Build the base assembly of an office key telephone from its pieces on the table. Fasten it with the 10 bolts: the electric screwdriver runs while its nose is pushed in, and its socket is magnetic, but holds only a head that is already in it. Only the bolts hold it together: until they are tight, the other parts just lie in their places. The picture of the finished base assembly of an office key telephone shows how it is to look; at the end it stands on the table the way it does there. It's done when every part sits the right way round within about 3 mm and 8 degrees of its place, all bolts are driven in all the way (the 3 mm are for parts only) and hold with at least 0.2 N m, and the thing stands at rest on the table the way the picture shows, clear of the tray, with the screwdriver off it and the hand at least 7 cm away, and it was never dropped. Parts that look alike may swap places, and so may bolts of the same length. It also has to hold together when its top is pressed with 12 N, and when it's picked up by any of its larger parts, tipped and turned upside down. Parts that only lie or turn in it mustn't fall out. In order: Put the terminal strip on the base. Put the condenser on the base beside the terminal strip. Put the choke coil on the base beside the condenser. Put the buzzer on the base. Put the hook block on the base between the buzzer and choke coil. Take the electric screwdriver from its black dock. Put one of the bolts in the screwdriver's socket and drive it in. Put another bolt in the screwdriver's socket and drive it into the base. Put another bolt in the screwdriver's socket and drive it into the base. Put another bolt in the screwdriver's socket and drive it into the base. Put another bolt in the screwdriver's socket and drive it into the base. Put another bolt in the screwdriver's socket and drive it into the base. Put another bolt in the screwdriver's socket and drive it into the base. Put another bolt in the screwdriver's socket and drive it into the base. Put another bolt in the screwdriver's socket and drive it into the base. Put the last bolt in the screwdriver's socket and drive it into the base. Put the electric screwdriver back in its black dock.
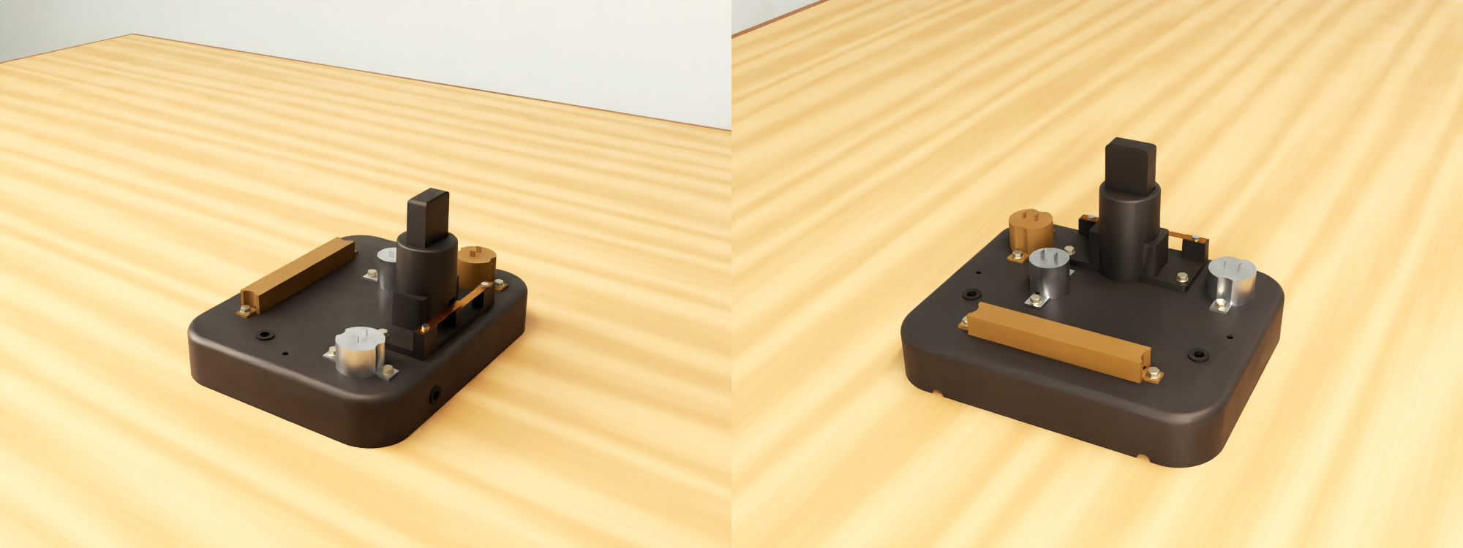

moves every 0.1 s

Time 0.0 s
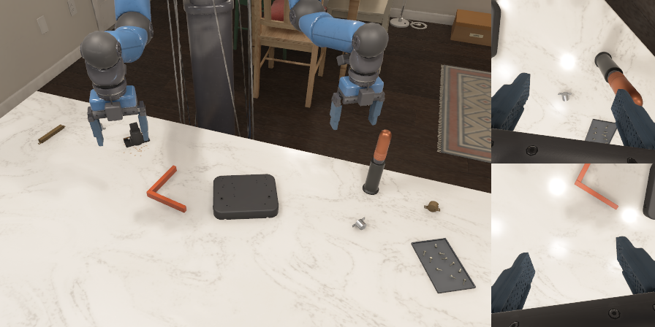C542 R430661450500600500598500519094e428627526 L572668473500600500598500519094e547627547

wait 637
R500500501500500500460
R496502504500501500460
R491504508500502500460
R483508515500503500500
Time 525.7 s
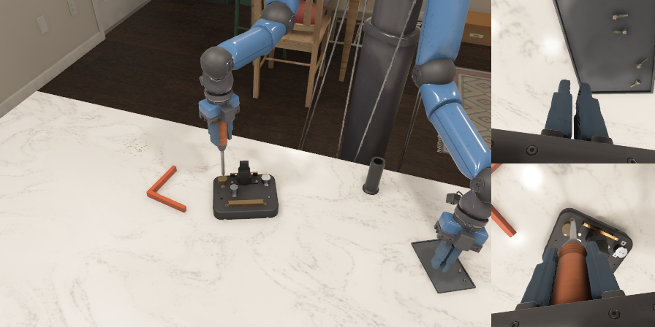C542 R486684477500600500579500562032e526629546 L619717396476595478593516467010e620637484

L539508487500517485500
L529510491500512489500
L517509495500508493500
L508507498
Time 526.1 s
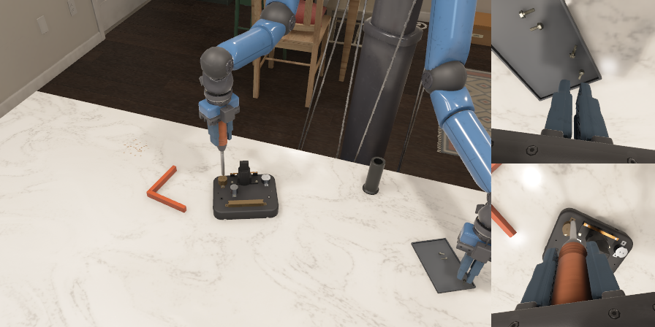C542 R486684477500600500579500562032e526629546 L632720392488597481587501451010e623635476

L502505499
L500502500
hold
hold
L500500500
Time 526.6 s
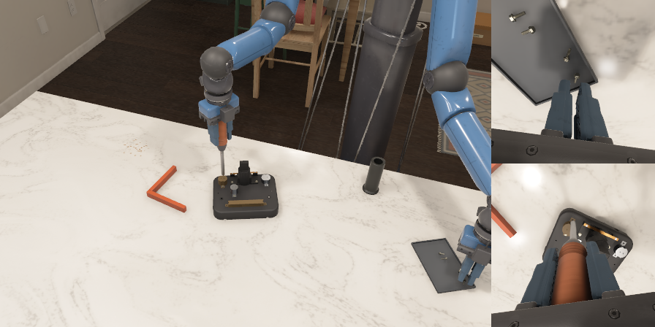C542 R486684477500600500579500562032e526629546 L633722392489598481586500449010e623635475

hold
hold
hold
hold
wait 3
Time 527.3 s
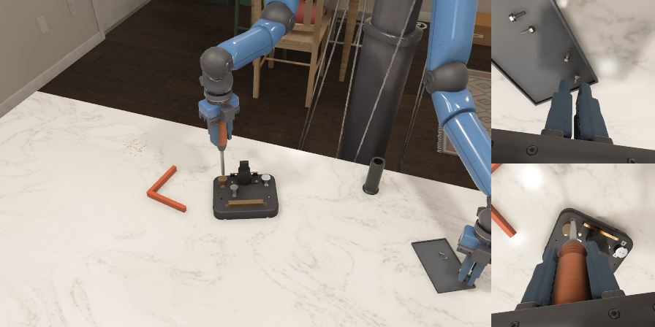C542 R486684477500600500579500562032e526629546 L633722392489598481586500449010e623635475

hold
hold
hold
hold
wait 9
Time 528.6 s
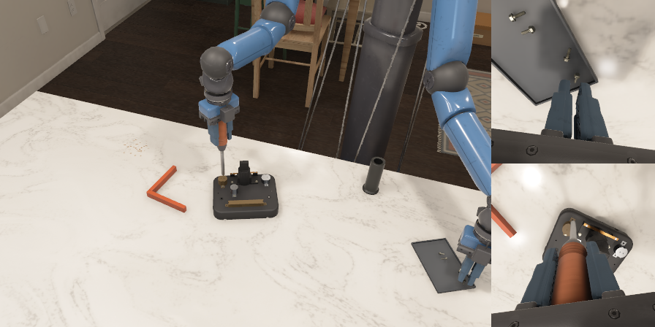C542 R486684477500600500579500562032e526629546 L633722392489598481586500449010e623635475

hold
hold
hold
hold
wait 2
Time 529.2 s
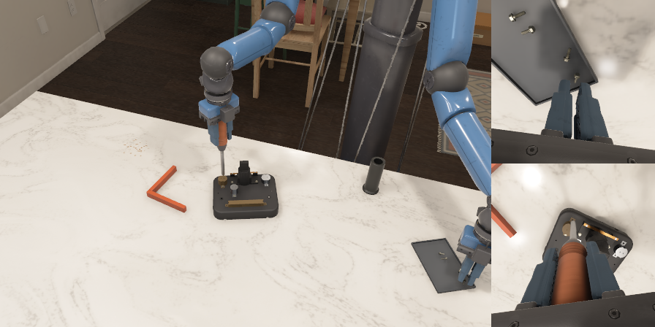C542 R486684477500600500579500562032e526629546 L633722392489598481586500449010e623635475

hold
hold
hold
hold
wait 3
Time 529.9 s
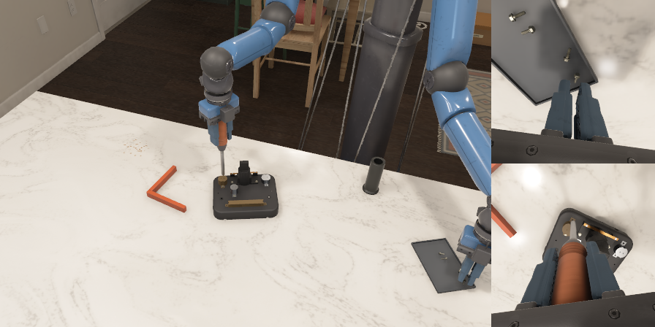C542 R486684477500600500579500562032e526629546 L633722392489598481586500449010e623635475

R500499500 L501501500
R499501500 L501502500
R499502501 L501504499
R499503501 L501506499
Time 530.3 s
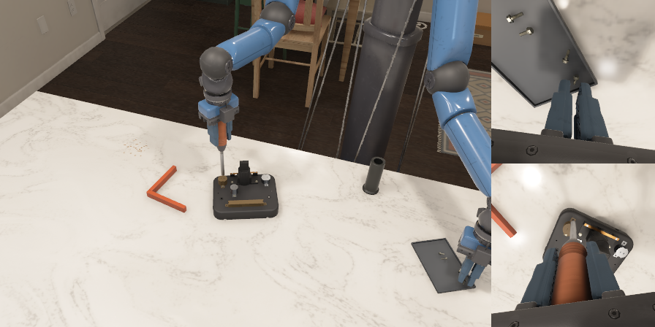C542 R486684477500600500579500562032e526629546 L633723392489598481586500449010e624635474

R499504501 L501507500
R499504500 L500506500
L499504500
R501504501 L499502500
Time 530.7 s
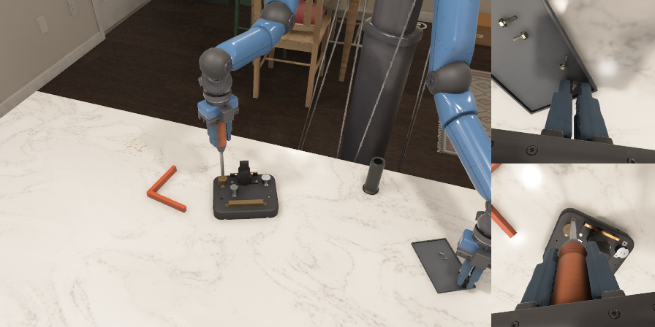C542 R485684477501600500579500562032e525629546 L633726392489598481586500449010e624634473

L500502500500500500497
R501499501
R500498502 L500501502
R499499501 L498501504
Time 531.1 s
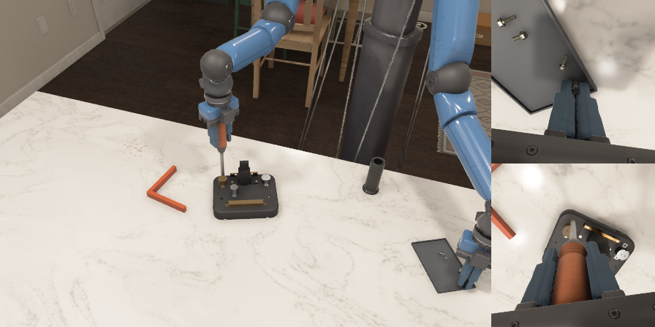C542 R485686477500600499579500562032e526629546 L633726392489597481586500449006e624634473

R498499500 L497501506
R499499499 L496501505501500500497
R500499499 L496501503501500500503
R502499499 L498501502
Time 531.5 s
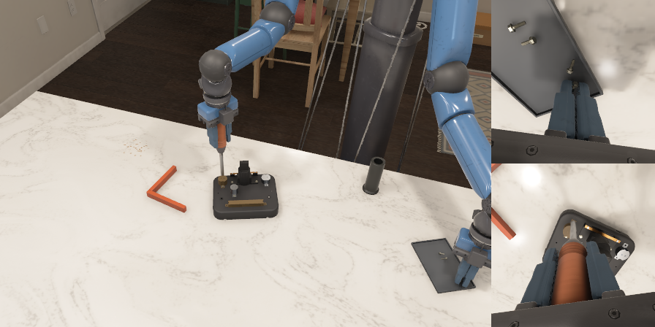C542 R485686477501600500579500562032e525629546 L632726393489598481586500449006e623635475

hold
R501499501 L500500500
L500498499
L499498497
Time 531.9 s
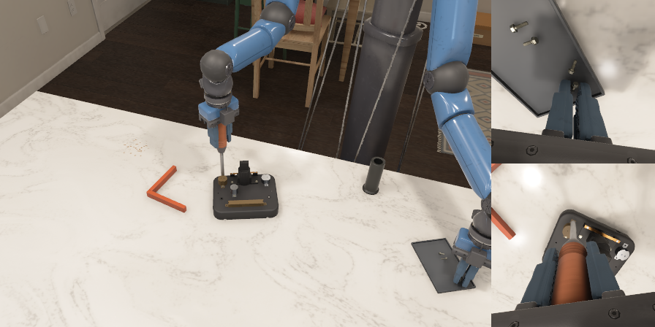C542 R486686477500600500579500562032e526629546 L632726393489598482586500449009e623635475

L498498497
L498499497
L499501498
L500502500
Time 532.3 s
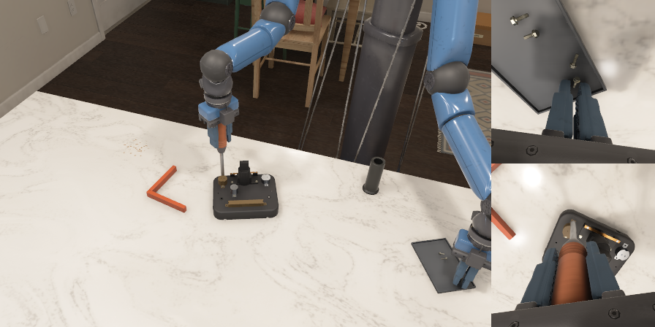C542 R485686477500600500579500562032e526629546 L631726392489598482586500449009e623635474

L501501500
L501502500
hold
hold
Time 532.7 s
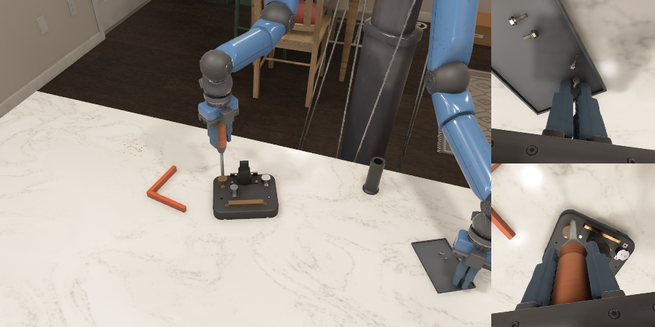C542 R485686477500600499579500562032e526629546 L631726392489598481586500449008e623635473

hold
hold
hold
hold
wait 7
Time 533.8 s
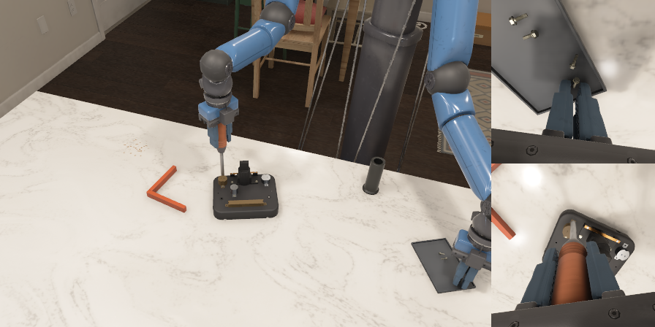C542 R485686477500600499579500562032e526629546 L631726392489598482586500449008e623635473

hold
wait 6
L501500500
L501498500
L500497499
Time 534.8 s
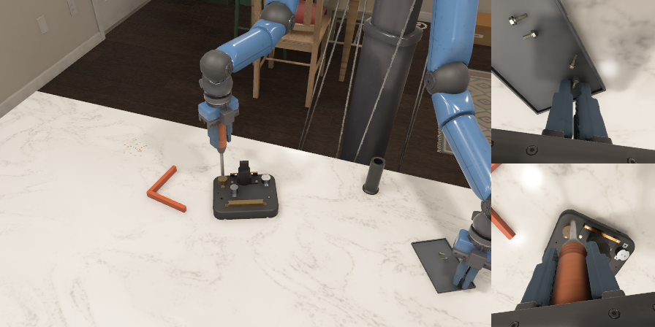C542 R485686477500600500579500562032e526629546 L631726392489598482586500449009e623635474

L500497499
L499498499
L499500500
L500502500
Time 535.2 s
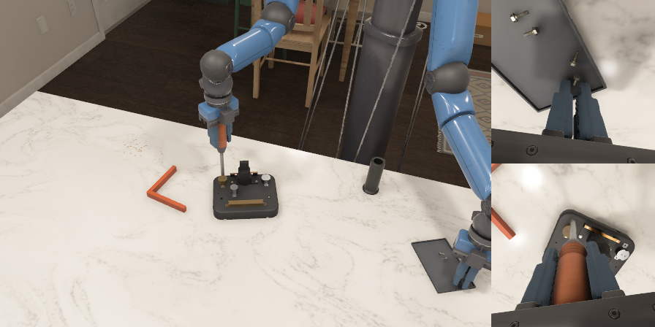C542 R485686477500600500579500562032e526629546 L631726392489598482586500449009e623635473

L500502500
L500502500
L500502501
hold
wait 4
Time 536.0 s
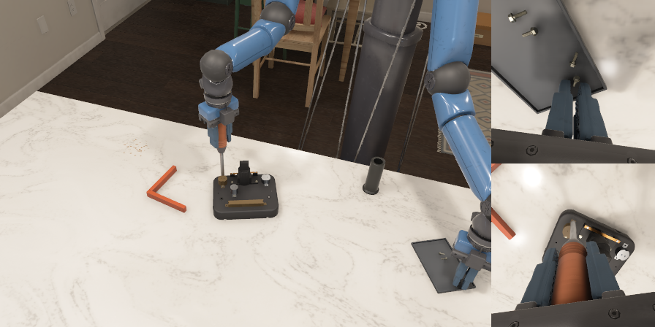C542 R485686477500600500579500562032e526629546 L631726392489598481586500449009e623635473

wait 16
R500499500 L500502501500500500491
R500502500
R500504500
R500504500
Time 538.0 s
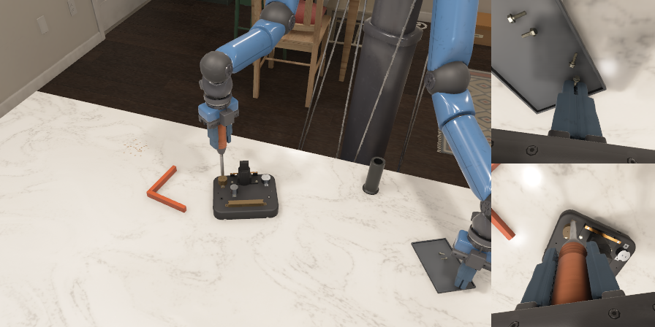C542 R485687477500600499579500562032e526629546 L631726392489598481586500449001e623635473

R500505500
R500505500
R500504500
hold
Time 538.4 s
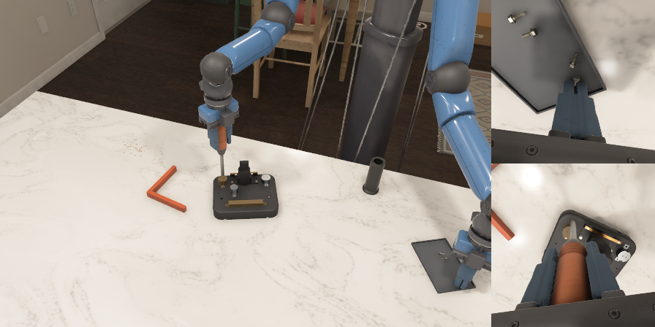C542 R485687477500600500579500562032e526629546 L631726392489598481586500449001e623634473

hold
hold
L500501500
L499498501
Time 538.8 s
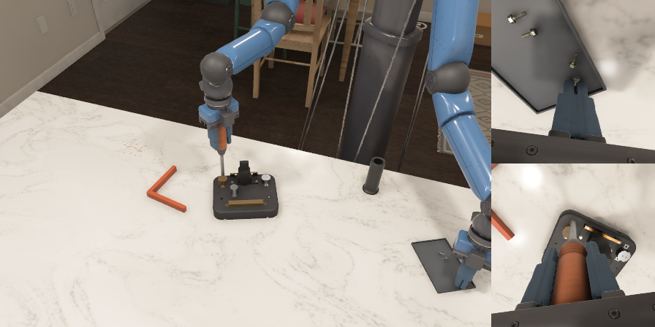C542 R485687477500600500579500562032e526629546 L631726392489598481586500449001e623635473

L497495502500499501500
R500504500 L490492504501497503500
L482491509502494505500
L471492516503490508500
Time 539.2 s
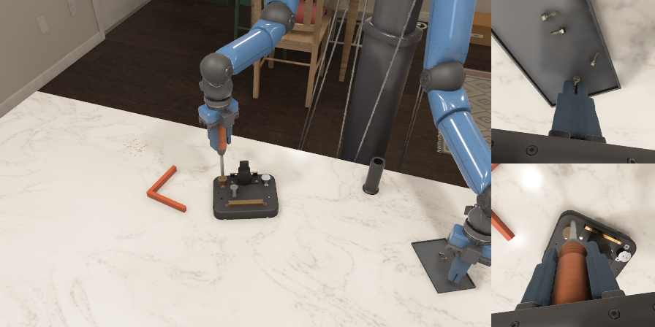C542 R485688477500600500579500562032e526629546 L627723394486597482588504453001e622636477

L463493521503486511500
L457495524504485512500
R501504501 L454496526506484513500
L453496525506484514500
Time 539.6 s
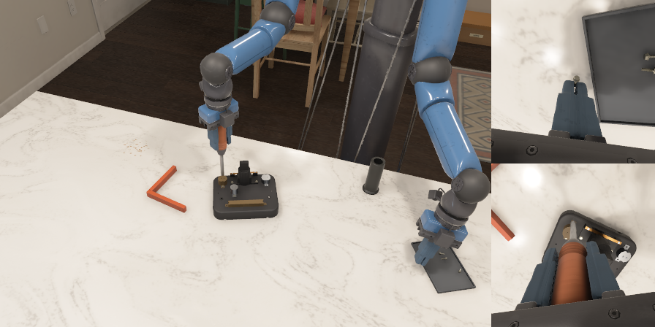C542 R485688477500600500579500562032e526629546 L606721406472595484595525479001e619638489

R500504500 L453496524507484514500
R500504500 L452495524508484514500
L450495523508484513500
L450494523509485513500
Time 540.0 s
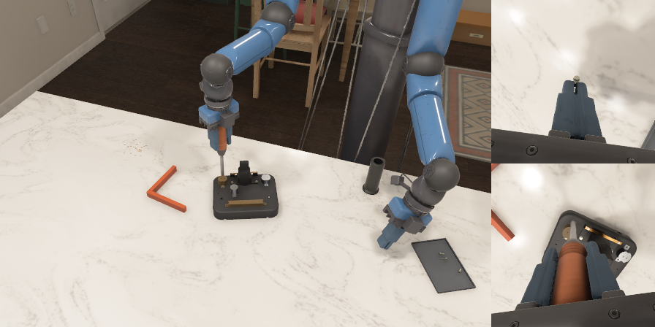C542 R485688477500600500579500562032e526629545 L585719416458590486590543506001e617639498

R500505501 L451494524509485514500
L452496526510485514500
R501504500 L452497526510485513500
R501505500 L453496524511486513500
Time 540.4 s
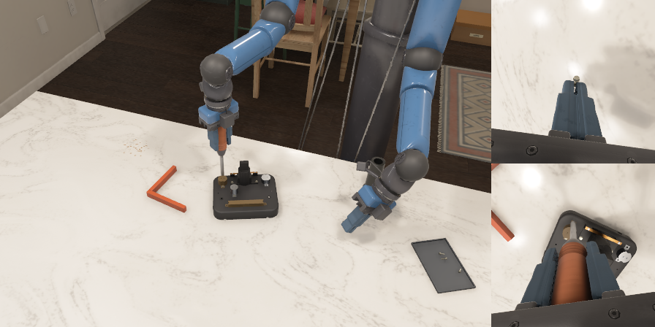C542 R485688477500600500579500562032e525629545 L564717428444582488576556532001e619639505

L454495522512487513500
L454496523513487513500
R500504501 L453496525513487513500
L453496525513487513500
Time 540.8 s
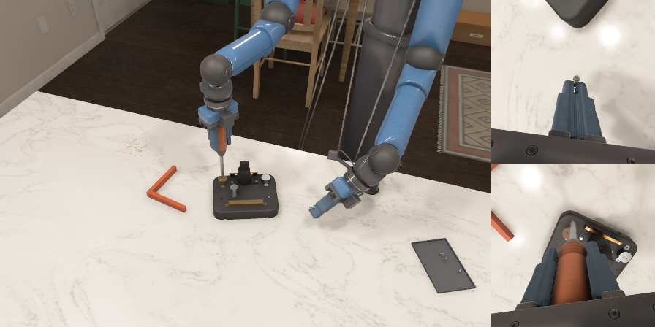C542 R485688477500600500579500562032e525629545 L544715439432573490556560557001e621639507

R500505501 L453496525514488512500
L452496525514489512500
L451496525515489513500
L452497525515489512500
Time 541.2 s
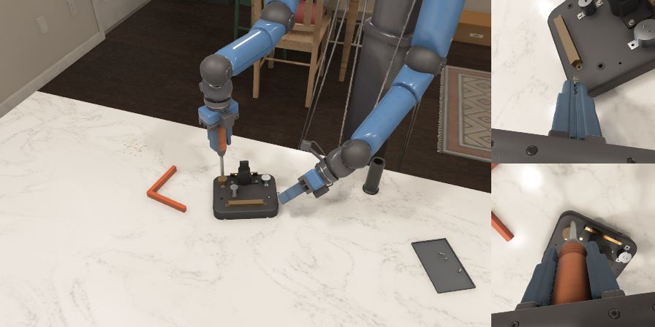C542 R485688477500600500579500562032e525629545 L526713449423563492537555575001e621639504

L455498525515491511500
L463499520512493509500
L474502514509495507500
L485506507505497504500
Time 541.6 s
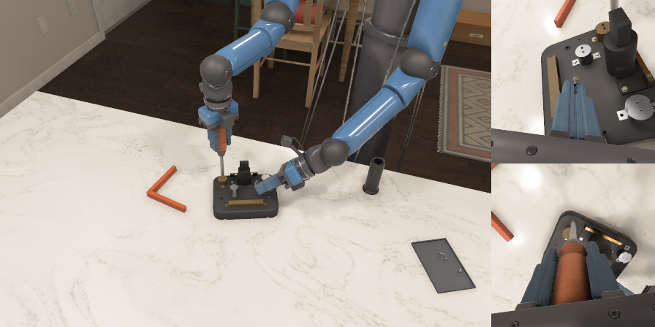C542 R485688477500600500579500562032e525629545 L510713459415553494520542588001e616639499

L494510502502498502500
L498510499
R500504500 L500509499
L500507499
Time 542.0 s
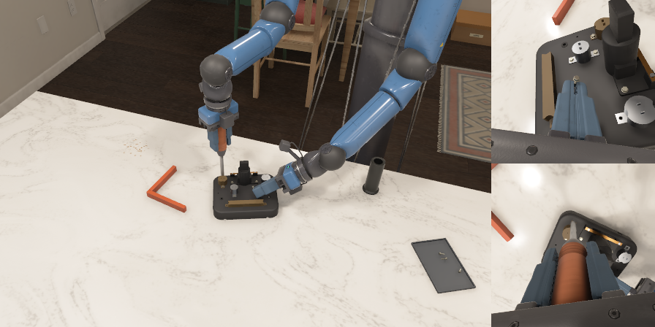C542 R485689477500600500578500562032e525629546 L509717459415552493518542589001e613639497

L500505499
hold
hold
hold
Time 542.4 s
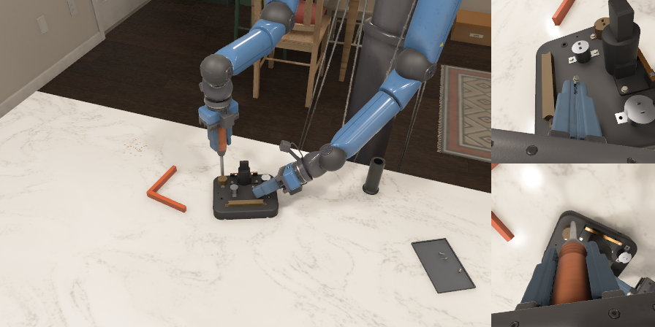C542 R485688477500600500579500562032e525629546 L509717459414551493518542589001e612639497

hold
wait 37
R500502500
R500499500
R500497500
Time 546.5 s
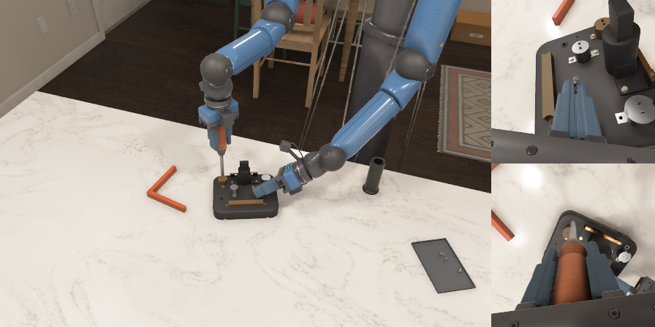C542 R485688477500600500579500562032e526629546 L509717459414551493518542589001e612639497

R500494500
R500489499 L501504499500500499500
R500487499
R501489498 L501502499
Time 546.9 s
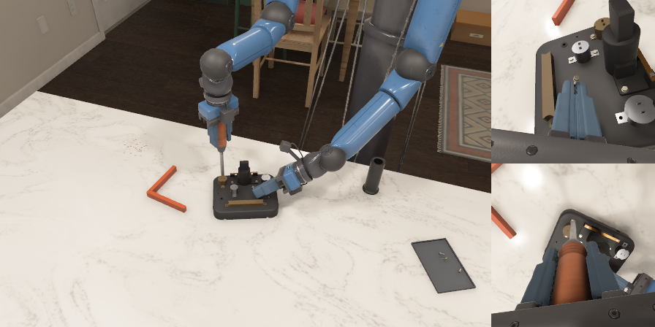C542 R485684477500600500579500562032e526629546 L509717459414551494518542589001e613639497

R503490497499500500500 L501498498
R508488494496500499500 L502492495499499499500
R515486490491500498500 L504486490498497501500
R524485484486500498500 L508484481496495504500
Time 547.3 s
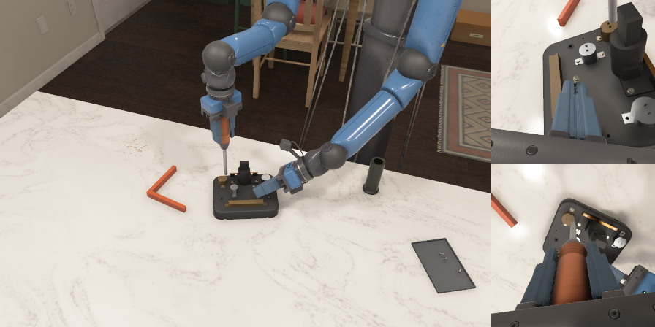C542 R489679474501600493579503562032e527630547 L510714456415552492517543589001e615639499

R532486479482500498500 L512485472494492506500
R535485475480500498500 L514484463492490508500
R535485473479500497500 L515485458491489510500
R534485473479500496500 L514487458491489510500
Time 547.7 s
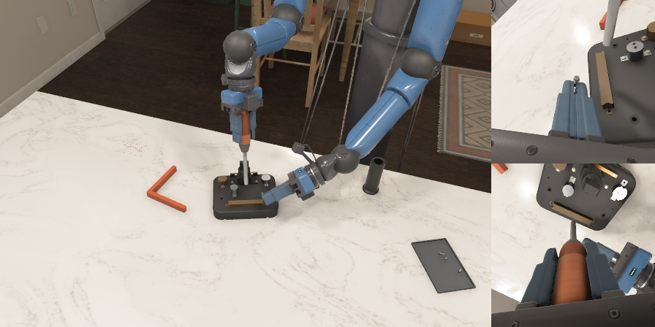C542 R503673463504593465579519558032e534634555 L515707441411539475500553585001e617639499

R532485475480500497500 L512489461492490509500
R526490479483500498500 L509492471494492507500
R520497484488500498500 L507495482496495505500
R512501490493500499500 L504497492497497502500
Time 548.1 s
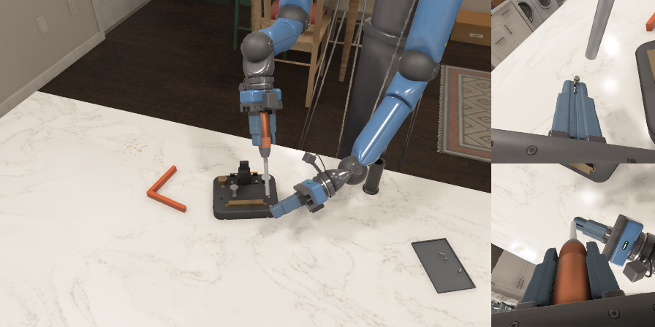C542 R514669455507583444580529553032e539636561 L519704429412528462485559579001e614639497

R505502494496500499500 L501499498499499501500
R502501497
L500500500500500500500
hold
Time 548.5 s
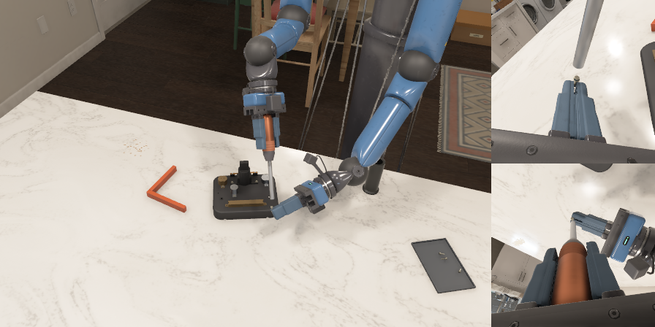C542 R516670452508580440580531551032e539636561 L520703427412526461482560578001e614639497

hold
hold
hold
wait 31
R500500500
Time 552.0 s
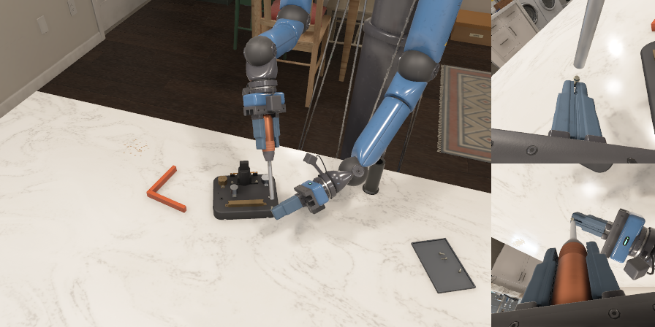C542 R516670452508580440580531552032e539636561 L520703427412526461483560578001e614639497

R499502499
R499504497
R500506496
R500506497
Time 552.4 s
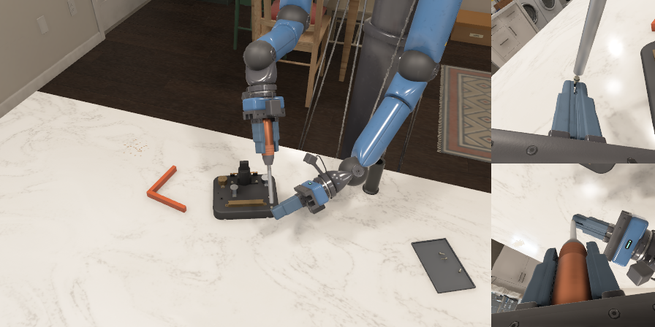C542 R516672451508580440580530552032e539636560 L520703427412526461483560578001e614639497

R501504498 L500499500
R501502498
R500502499 L500499501
R500501499
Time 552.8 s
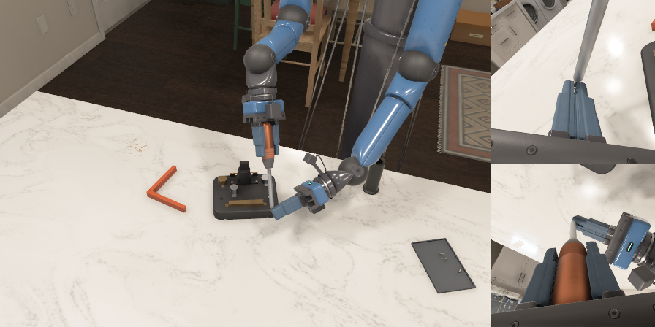C542 R516674450508580440580530552032e539636560 L520704427412526460483560578001e614639497

R502500499
hold
R501501500
R499501500
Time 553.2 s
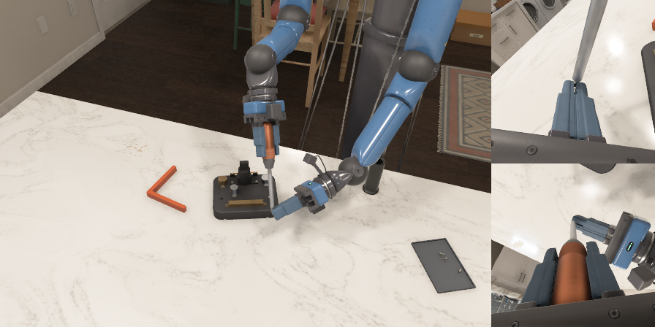C542 R516674450508580440580531552032e539636560 L520704427412526460483560578001e614639497

R498501499
R499500498
R501499498
R502499499
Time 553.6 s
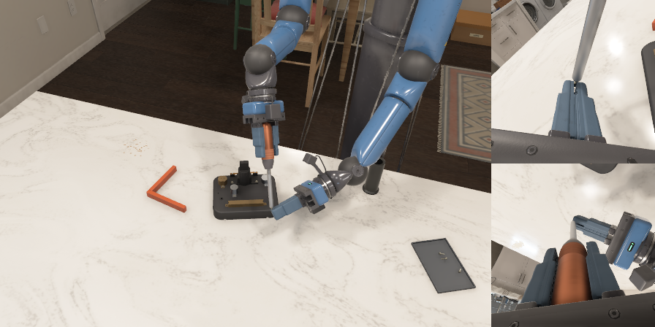C542 R516674449508580441580530552032e538636559 L520704427412526460482560578001e614639497

R502500500
R501500501499500500500
hold
R501500500
